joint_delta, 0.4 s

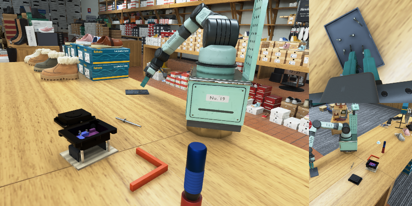R joints 82 72 39 88 -21 20 -55, 401 -453 51, 50 9 -86, 9 -99 -6, 15. Camera 81 870 389, 17 -93 -32, -98 -19 4

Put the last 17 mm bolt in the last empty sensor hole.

R623629622516472434370500
